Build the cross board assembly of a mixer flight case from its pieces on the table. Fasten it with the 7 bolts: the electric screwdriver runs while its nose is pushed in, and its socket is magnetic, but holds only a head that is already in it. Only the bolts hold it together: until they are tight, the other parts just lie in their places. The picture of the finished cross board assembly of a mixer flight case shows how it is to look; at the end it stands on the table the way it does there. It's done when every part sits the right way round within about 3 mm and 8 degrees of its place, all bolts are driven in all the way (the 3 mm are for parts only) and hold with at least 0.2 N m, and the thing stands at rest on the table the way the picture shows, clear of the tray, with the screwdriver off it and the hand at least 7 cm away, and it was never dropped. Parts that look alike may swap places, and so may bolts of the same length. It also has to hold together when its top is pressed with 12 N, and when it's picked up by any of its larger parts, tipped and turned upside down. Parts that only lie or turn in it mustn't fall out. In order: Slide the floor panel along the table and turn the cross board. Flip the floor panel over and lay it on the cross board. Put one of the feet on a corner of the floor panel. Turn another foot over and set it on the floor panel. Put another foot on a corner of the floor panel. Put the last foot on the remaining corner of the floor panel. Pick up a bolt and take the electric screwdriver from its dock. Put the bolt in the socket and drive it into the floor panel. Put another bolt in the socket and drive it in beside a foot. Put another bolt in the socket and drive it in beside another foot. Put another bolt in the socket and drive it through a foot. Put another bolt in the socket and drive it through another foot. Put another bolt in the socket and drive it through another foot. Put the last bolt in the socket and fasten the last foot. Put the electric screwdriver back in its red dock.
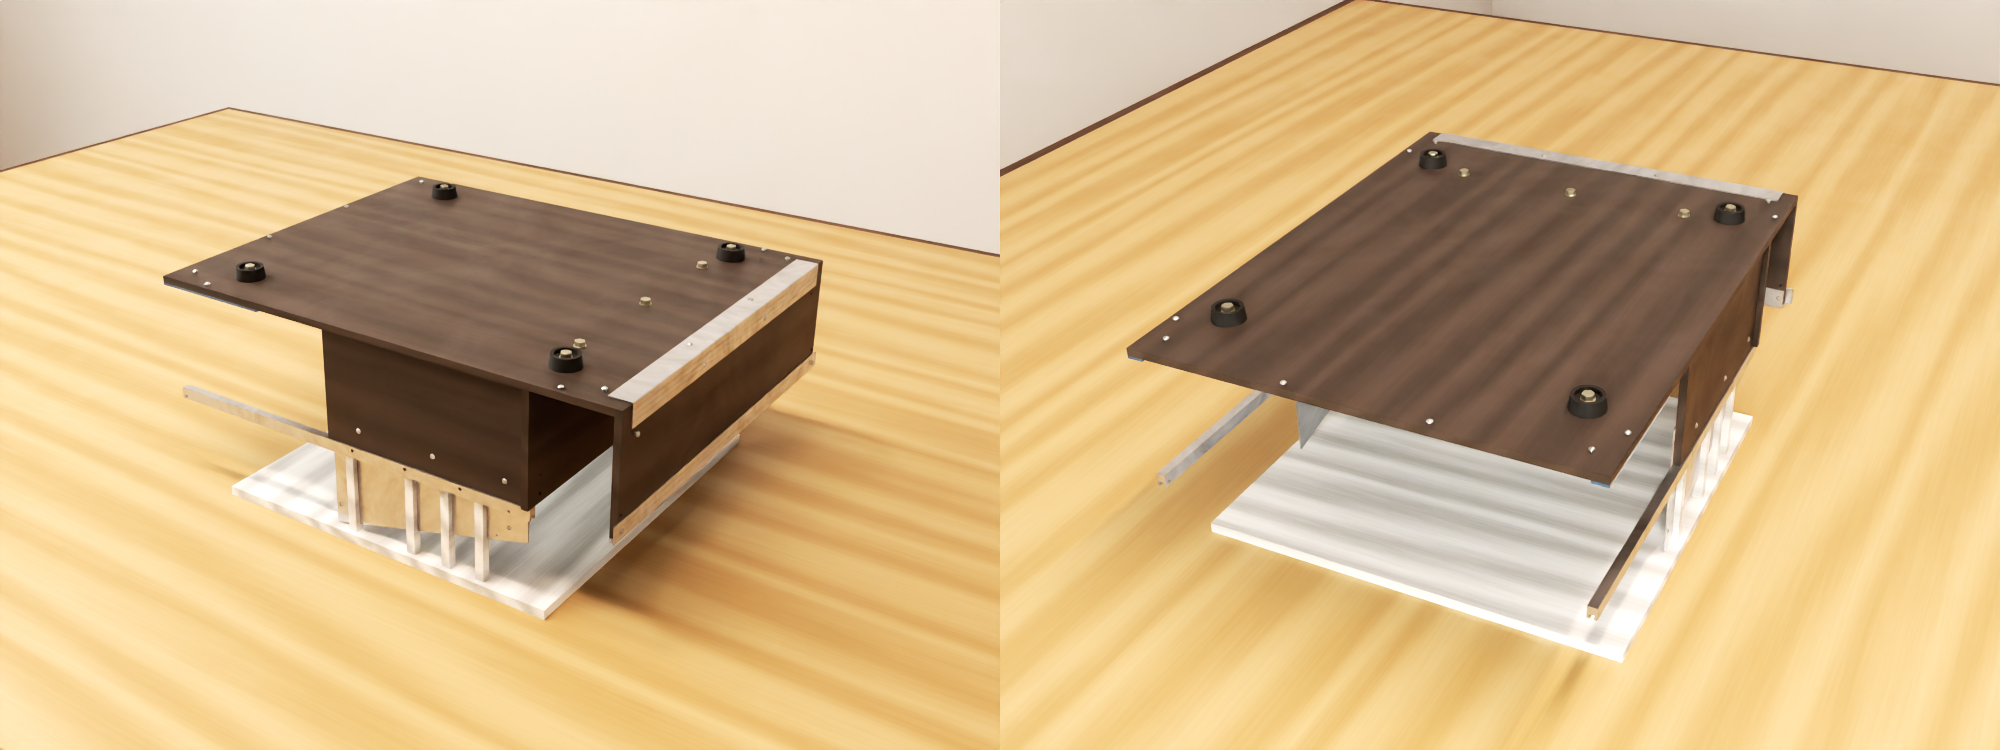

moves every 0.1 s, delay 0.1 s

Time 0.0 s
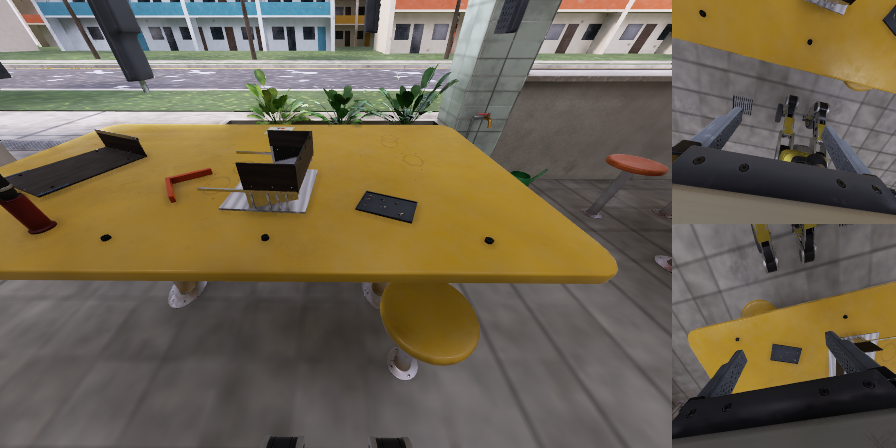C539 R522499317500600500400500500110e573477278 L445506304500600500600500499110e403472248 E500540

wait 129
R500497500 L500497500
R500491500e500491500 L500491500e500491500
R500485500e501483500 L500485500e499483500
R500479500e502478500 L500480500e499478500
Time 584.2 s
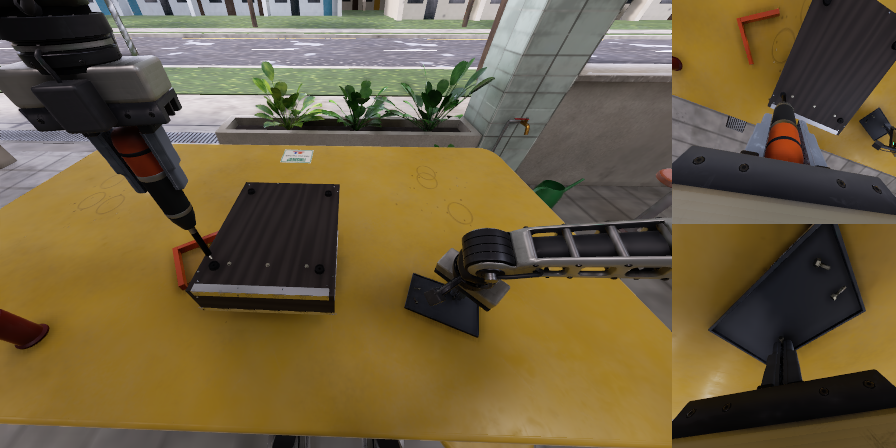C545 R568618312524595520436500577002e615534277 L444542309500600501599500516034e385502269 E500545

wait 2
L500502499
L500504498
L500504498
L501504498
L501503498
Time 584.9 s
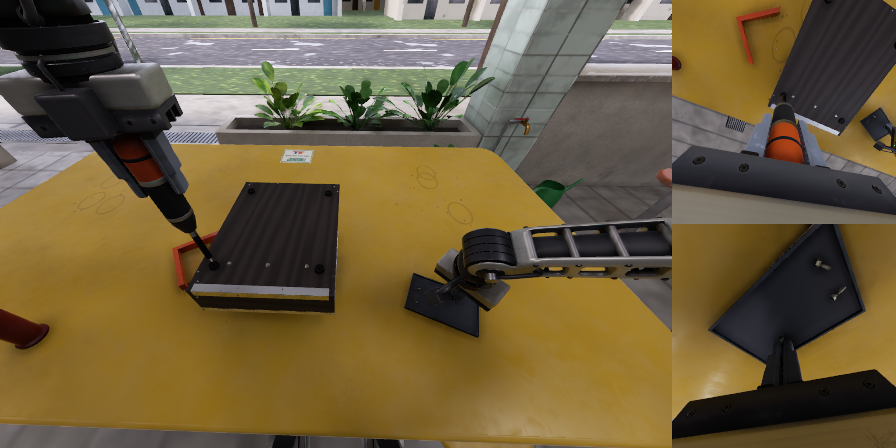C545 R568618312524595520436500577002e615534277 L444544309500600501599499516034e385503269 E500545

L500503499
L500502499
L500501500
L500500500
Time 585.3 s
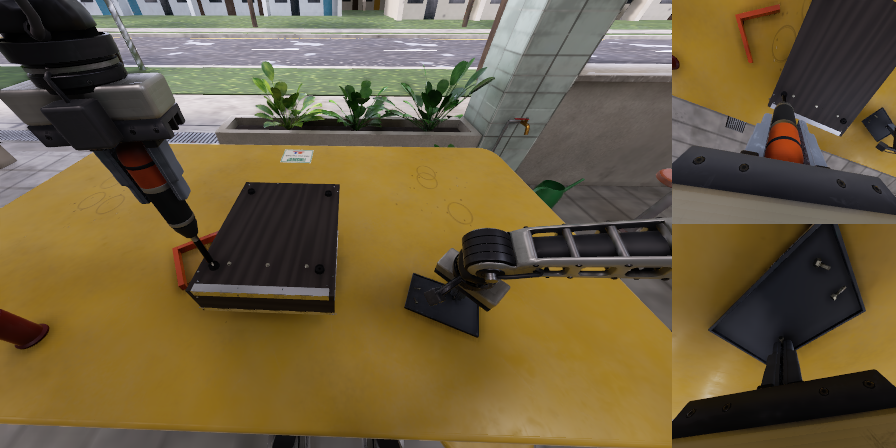C545 R568618312524595520436500577002e615534277 L444546308500600501599500516034e384504269 E500545

L500501500
L500502500
L500502501
L501501501
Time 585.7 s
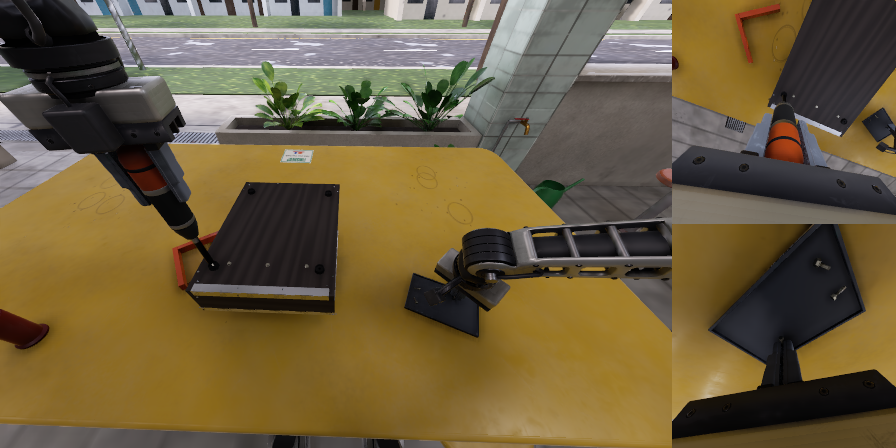C545 R568618312524595520436500577002e615534277 L444546308500600501599499516034e384504269 E500545

L501502501
L500502500
L500502500
R500500500 L500499501
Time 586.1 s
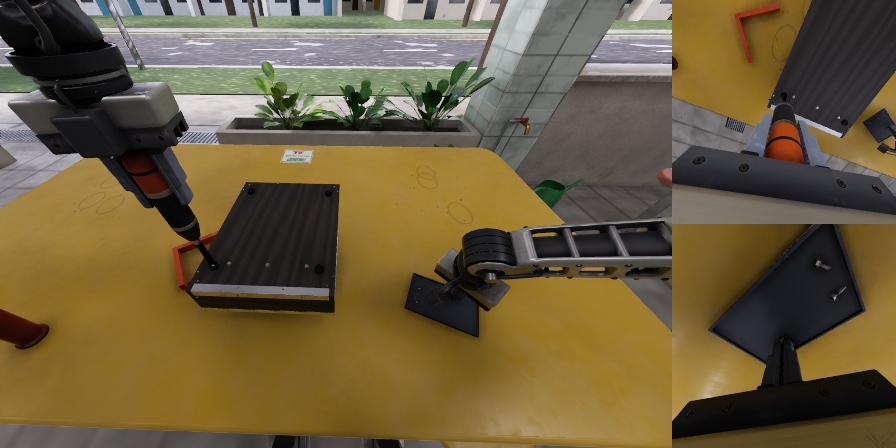C545 R568618312524595520436500577002e615534277 L444548308500600501599500516034e384504269 E500545

hold
hold
hold
hold
hold
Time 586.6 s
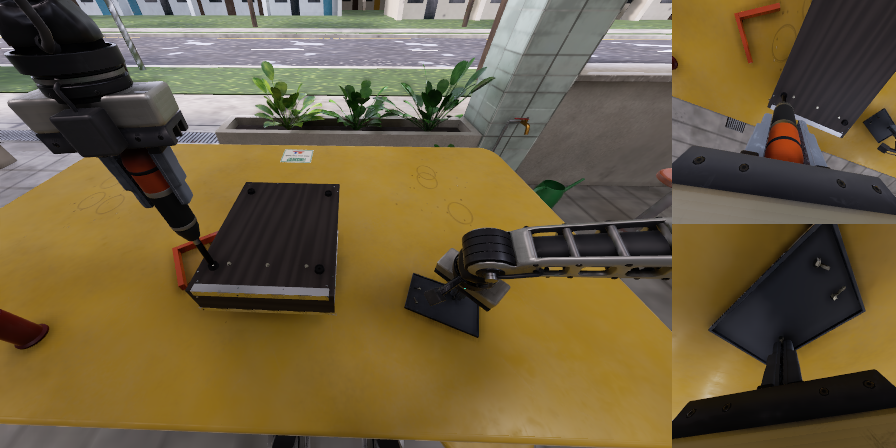C545 R568618312524595520436500577002e615534277 L444547308500600501599500516034e384505269 E500545

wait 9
R500495500 L500499499
R500487501 L499500499
R497477500499501502500 L499500498
R493470500498503504500
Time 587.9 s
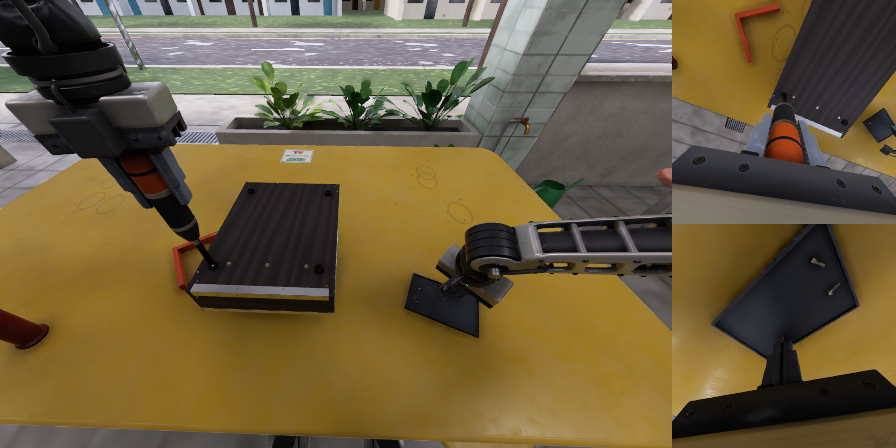C545 R568614312523595520436500577002e615533276 L443548308501600501599499516034e384505269 E500545

R491463500497505506500 L501500499
R490457500495506507500 L502500501
R489453500495507508500 L502500502
R488452501495508509500 L501501503
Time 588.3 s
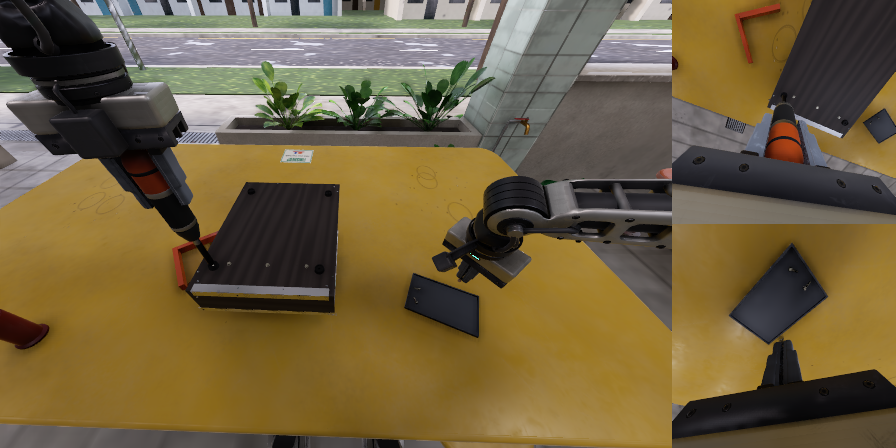C545 R564600312517598514441498581002e617527273 L444548308500600501599500516034e384505269 E500545

R487451502494508509500e500481497 L499500502
R487450503494507509500 L497500501
R480454504494507510500 L497500499
R471462506494508511500 L498500498
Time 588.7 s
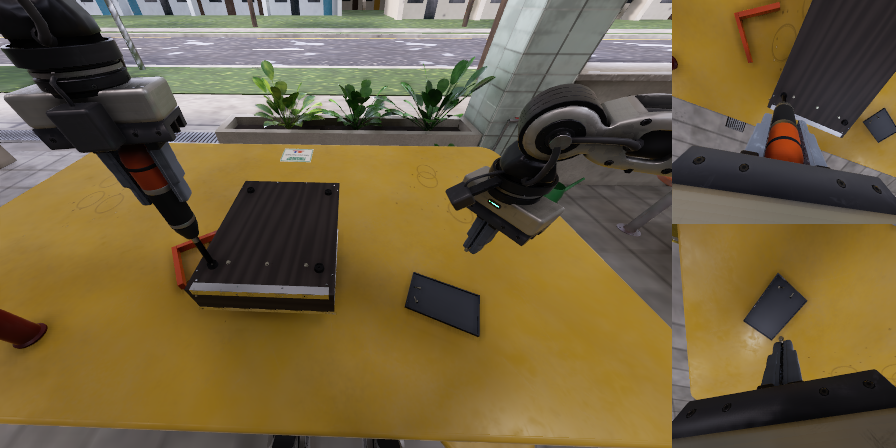C545 R559577313505600505451498587002e617519272 L444547309500600500599500516034e384504269 E500545

R460475508494509510500 L500500498
R452488509495508510500 L501500499
R448496510495508510500e475494528
R447499511496508510500 L501500500
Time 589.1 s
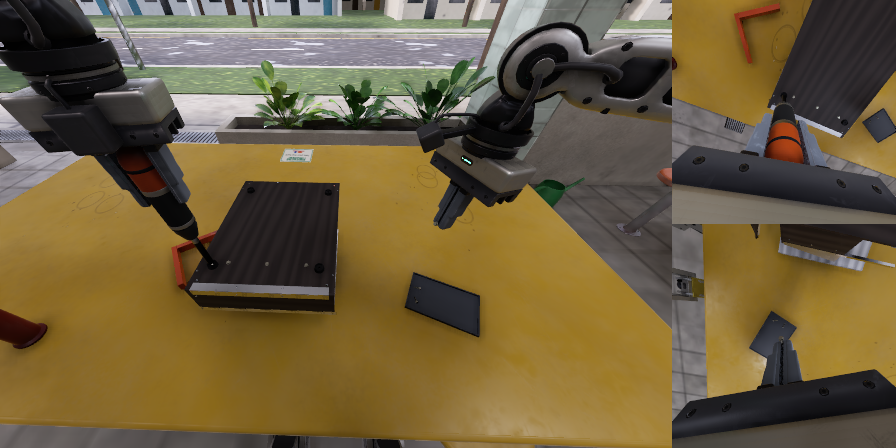C545 R540565316488599496464499593002e610515280 L444547308501600501599499516034e383505268 E500545

R447499511497507510500 L500501500
R447499511499507511500 L500502500
R448500512499508511500 L499503500
R449501511499508511500e474502518 L499504500
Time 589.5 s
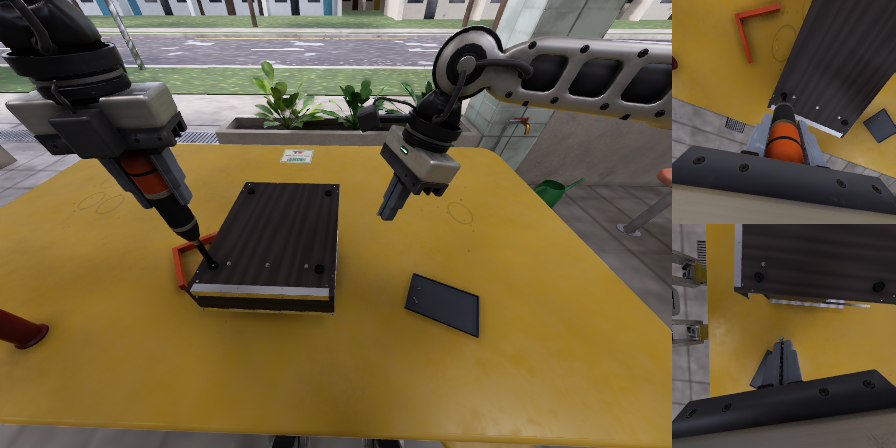C545 R517565321473596494475499597002e598515291 L444548308500600501599499516034e384505269 E500545

R449501512499507511500 L500505500
R449501513499507511500
R449501514499507510500 L501504500
R449500515500508510500
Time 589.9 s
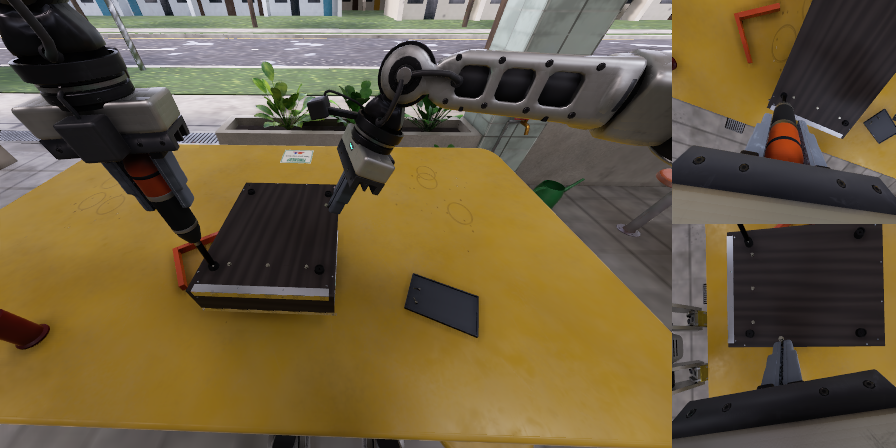C545 R495566326458591495486498599002e586517299 L444549308500600501599500516034e383505269 E500545

R451506514500508511500
R454516512499508512500 L499503501
R461525510499508511500
R470530509500507510500
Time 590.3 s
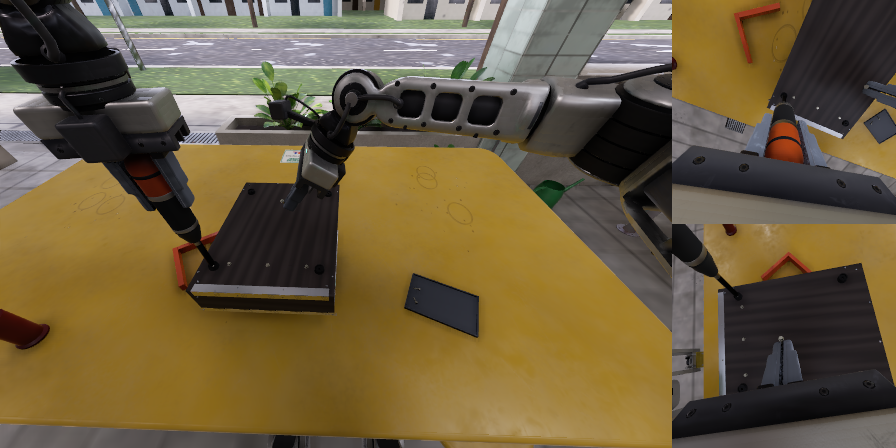C545 R474570331444583499497499600002e573522305 L444549308500600501599500516034e384505269 E500545

R480529507500505507500e491518503 L500504500
R489525504500503505500
R495519502
R498515500
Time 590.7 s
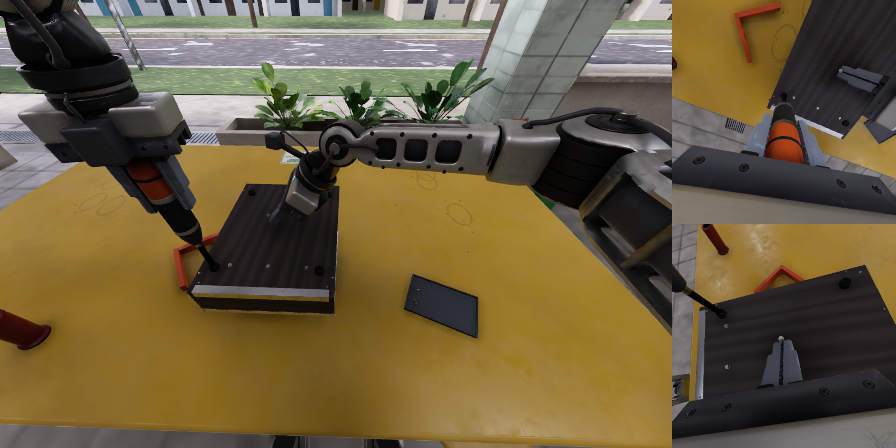C545 R466582334436577502504500600002e569531306 L444550308500600501599500516034e383506269 E500545

R499508500
hold
hold
hold
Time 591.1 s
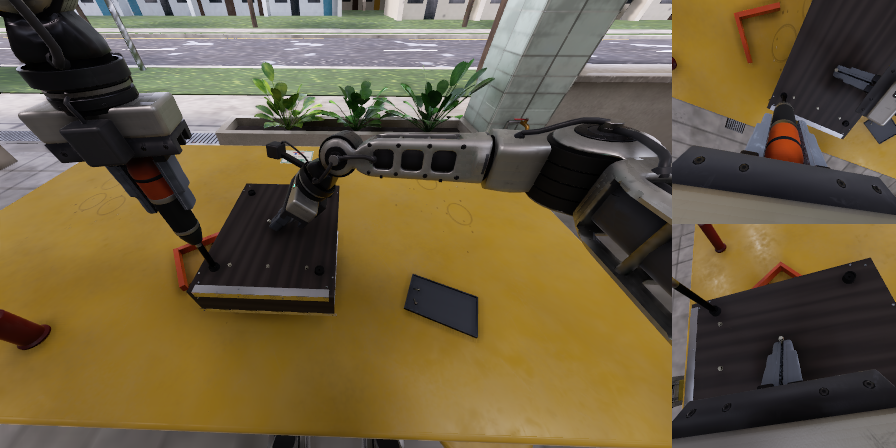C545 R466584333436577503504500600002e568533306 L444550308500600501599500516034e383506269 E500545

hold
hold
hold
hold
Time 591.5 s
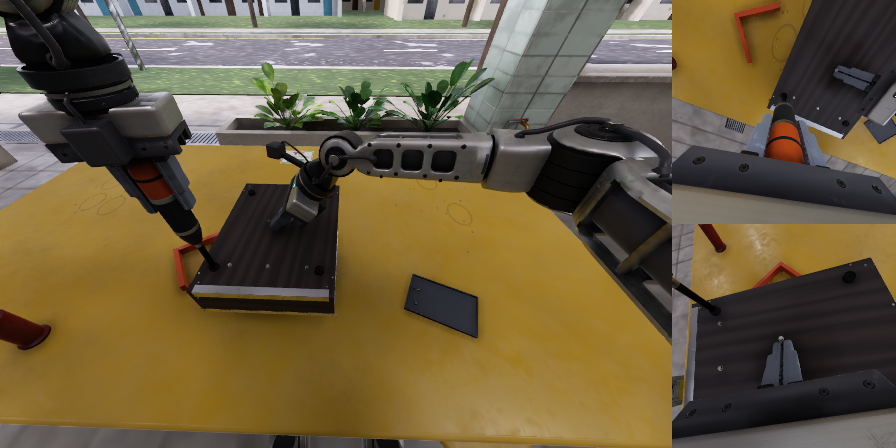C545 R466584333436577503504500600002e568533306 L444550308500600501599500516034e383506269 E500545

L500504500
hold
hold
hold
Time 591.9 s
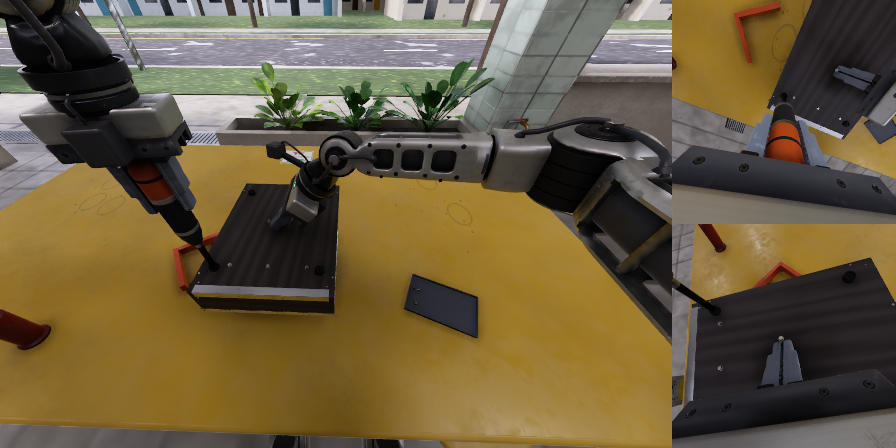C545 R466584333436577503504500600002e568533306 L444550308500600501599500516034e383506269 E500545

hold
hold
hold
L500504500
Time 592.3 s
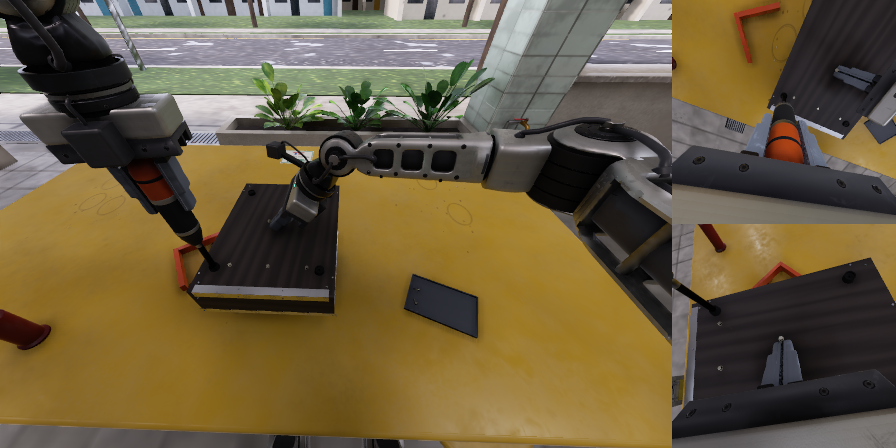C545 R466584333436577503504500600002e568533306 L444550308500600501599500516034e383506269 E500545

hold
hold
hold
hold
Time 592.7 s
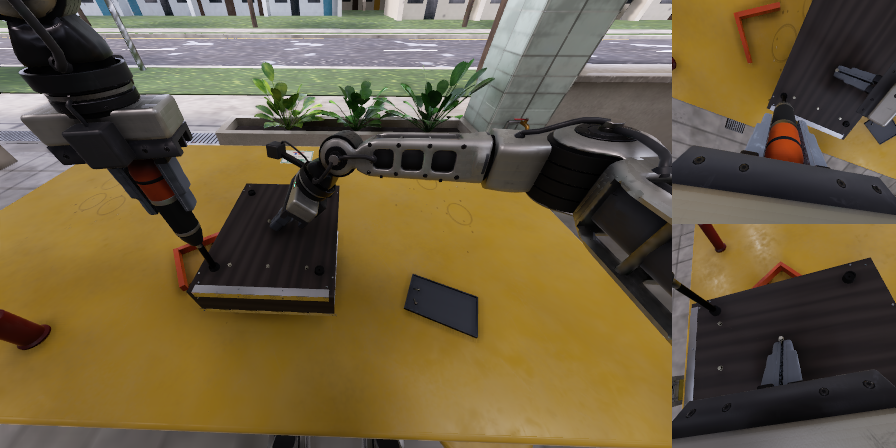C545 R466584333436577503504500600002e568533306 L444550308500600501599500516034e383506269 E500545

hold
L500504500
hold
hold
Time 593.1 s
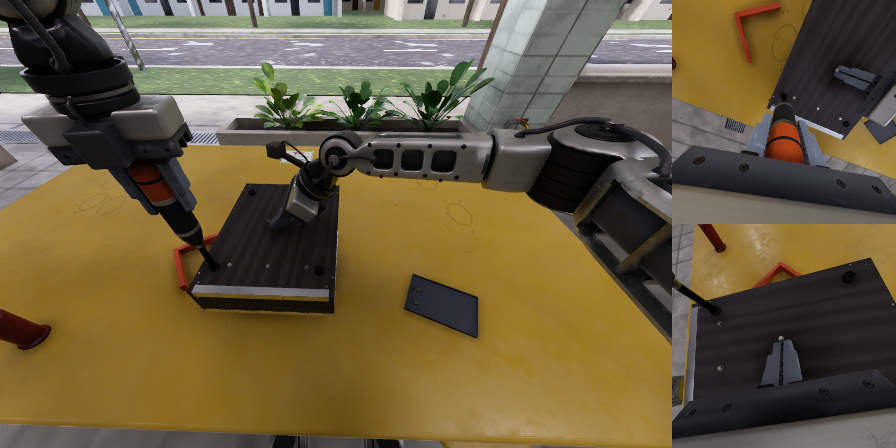C545 R466584333436577503504500600002e568533306 L444550308500600501599500516034e383506269 E500545

hold
hold
hold
hold
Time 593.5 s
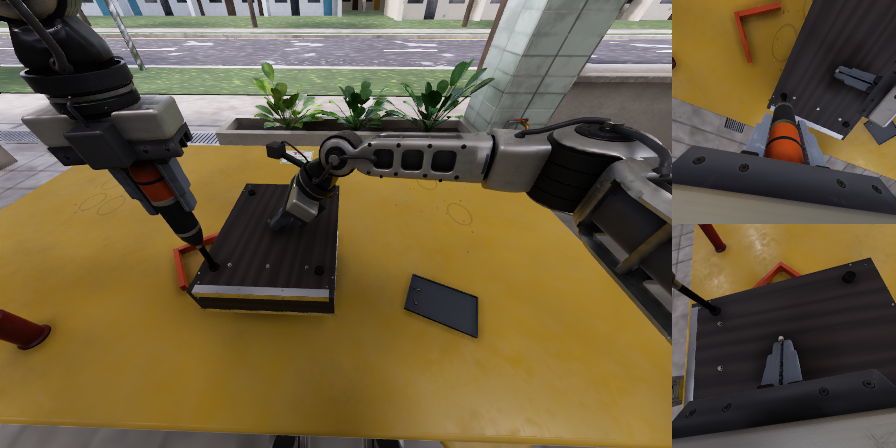C545 R466584333436577503504500600002e568533306 L444550308500600501598500517034e383506269 E500545

hold
hold
hold
hold
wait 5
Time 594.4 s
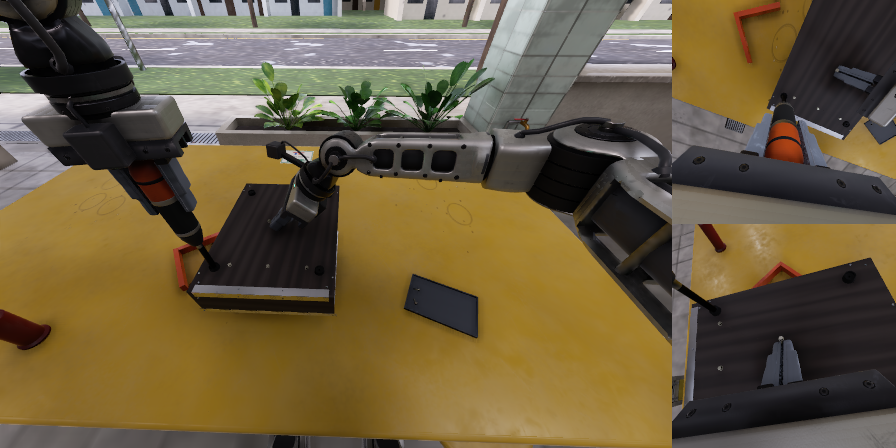C545 R466584333436577503504500600002e568533306 L444550308500600501599500516034e383506269 E500545

hold
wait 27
L499500500
L499496500500499500500
L500495500500496500500
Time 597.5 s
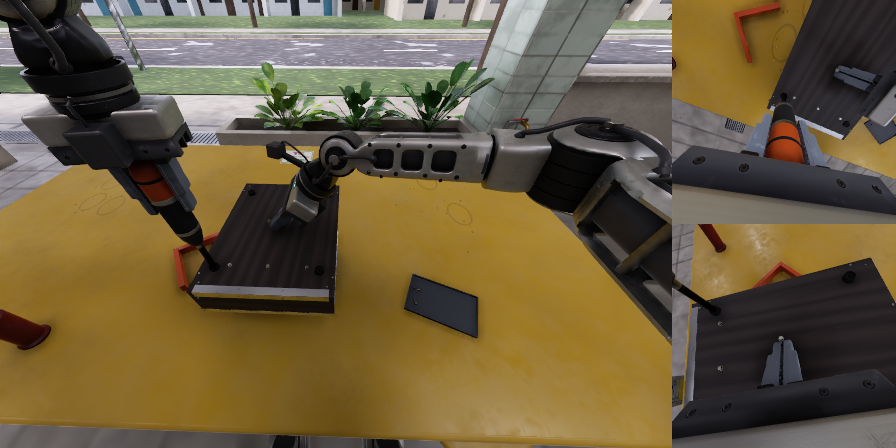C545 R466584333436577503504500600002e568533306 L444550308500600501599500516034e383506269 E500545

L500493500500494500500
L502482501500495500500
R501499500 L506473502
R506494500 L520474506
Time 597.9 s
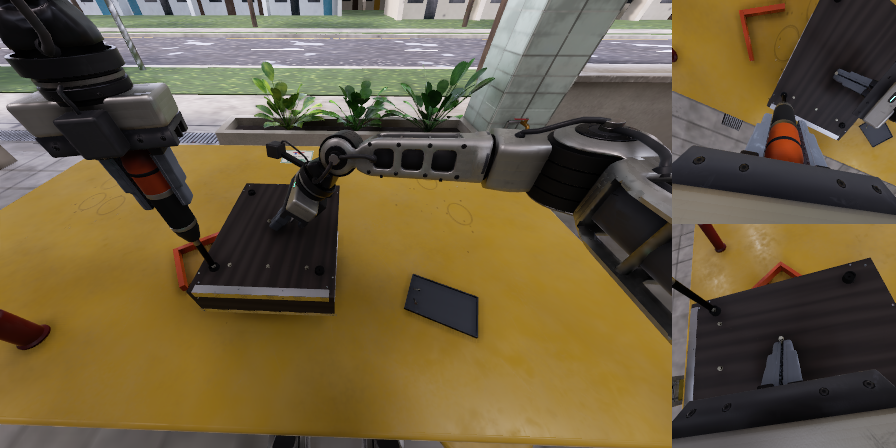C545 R466584333436577503504500600002e568533306 L444546308500600501597500523034e384504269 E500545

R512489499500501501500 L535479509500501500500
R521485498500501504500 L545483511500502500500e535478524
R529484497500500507500 L547486511
R537485495500499512500 L548488512501501500500
